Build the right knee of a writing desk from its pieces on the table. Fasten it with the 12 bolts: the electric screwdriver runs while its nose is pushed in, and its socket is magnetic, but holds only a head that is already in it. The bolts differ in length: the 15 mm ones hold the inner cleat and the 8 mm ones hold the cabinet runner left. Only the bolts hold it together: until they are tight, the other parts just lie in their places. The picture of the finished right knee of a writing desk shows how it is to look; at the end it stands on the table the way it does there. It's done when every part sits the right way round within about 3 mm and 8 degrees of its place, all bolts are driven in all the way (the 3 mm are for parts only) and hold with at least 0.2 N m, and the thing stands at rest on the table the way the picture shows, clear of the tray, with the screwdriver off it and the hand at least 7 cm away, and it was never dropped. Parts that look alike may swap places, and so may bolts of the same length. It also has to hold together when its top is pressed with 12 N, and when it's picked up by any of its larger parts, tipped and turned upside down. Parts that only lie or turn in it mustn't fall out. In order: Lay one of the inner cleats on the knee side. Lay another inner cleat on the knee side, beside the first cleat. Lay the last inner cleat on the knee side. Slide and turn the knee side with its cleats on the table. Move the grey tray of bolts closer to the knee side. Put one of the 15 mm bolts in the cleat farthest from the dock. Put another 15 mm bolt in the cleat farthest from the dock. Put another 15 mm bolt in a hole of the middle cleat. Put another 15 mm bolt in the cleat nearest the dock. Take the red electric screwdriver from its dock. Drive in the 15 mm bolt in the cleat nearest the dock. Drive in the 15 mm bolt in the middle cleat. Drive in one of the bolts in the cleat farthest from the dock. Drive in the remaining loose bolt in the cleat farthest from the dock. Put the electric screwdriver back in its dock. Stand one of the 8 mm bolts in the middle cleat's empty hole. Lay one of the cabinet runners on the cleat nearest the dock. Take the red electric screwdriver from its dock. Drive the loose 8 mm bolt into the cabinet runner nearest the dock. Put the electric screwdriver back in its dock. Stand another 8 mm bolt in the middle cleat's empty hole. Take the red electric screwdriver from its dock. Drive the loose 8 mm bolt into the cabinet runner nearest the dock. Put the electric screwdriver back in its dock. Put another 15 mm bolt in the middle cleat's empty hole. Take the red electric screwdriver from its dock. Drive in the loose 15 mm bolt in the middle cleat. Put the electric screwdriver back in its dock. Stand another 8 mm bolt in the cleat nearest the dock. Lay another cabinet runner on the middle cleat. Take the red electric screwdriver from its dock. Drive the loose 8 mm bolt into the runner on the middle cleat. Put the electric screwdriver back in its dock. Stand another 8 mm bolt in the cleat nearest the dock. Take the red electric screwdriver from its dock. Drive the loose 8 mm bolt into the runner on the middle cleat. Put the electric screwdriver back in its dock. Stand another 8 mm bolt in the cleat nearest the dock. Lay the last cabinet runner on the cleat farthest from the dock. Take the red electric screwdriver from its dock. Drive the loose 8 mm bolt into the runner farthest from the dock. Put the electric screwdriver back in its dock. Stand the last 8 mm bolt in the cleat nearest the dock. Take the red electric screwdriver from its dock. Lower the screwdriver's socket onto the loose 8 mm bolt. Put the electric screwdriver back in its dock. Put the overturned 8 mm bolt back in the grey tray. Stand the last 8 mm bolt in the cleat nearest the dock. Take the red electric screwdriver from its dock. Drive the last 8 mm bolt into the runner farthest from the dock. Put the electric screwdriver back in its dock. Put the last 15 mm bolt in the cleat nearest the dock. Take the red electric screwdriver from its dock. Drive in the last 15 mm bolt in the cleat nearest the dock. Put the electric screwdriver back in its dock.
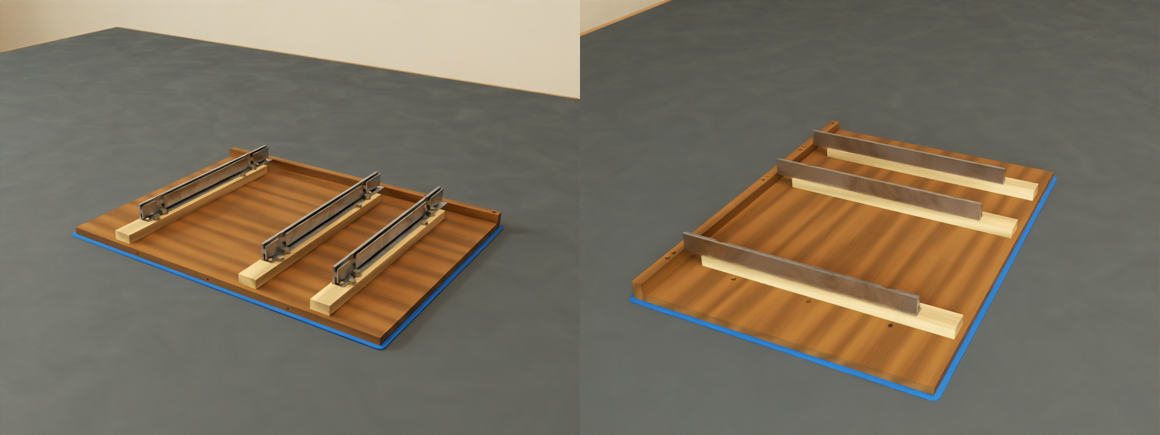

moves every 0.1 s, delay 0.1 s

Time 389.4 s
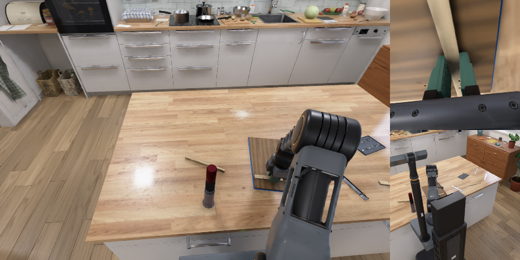C543 R586683369499600501488501401016e565568319

R500502500500500499500
R500502500500501499500
hold
hold
hold
R500502501500500499500
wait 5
R500502501500500499515
R500502500500500499510
hold
hold
hold
R500501501
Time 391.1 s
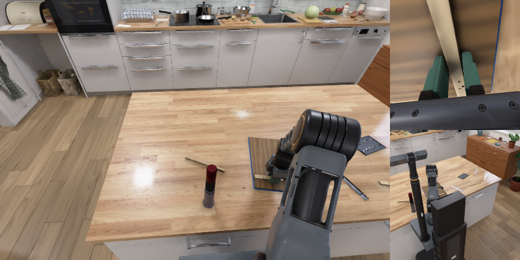C543 R586683369500600501488501401026e564568319

R500500501500500500500
hold
hold
hold
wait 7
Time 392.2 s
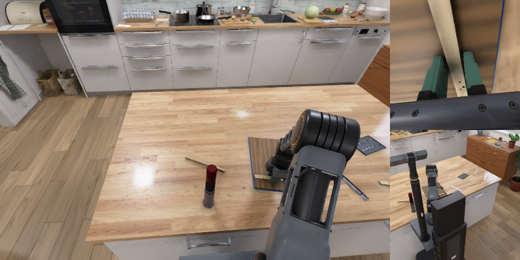C543 R586683369500600501488501401026e564568320

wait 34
R500493500
R499485501500500500524
R493478502
R484475504
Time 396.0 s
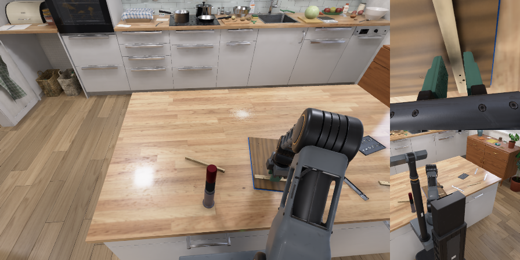C543 R586679369500600501488501401026e564566318

R471480509500502500500
R460491512500503500500
R455498514500503500500
R453498514500504500500
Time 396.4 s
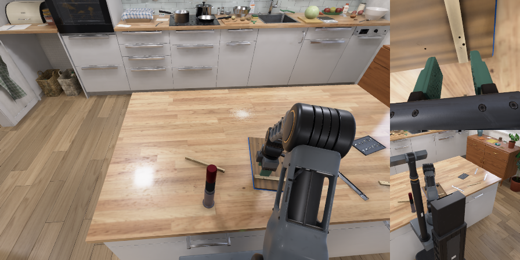C543 R572672374501600501485501401046e556562316

R454498514500504501500
R455499513500505501500
R456499514500505500500
R455498515500505500500
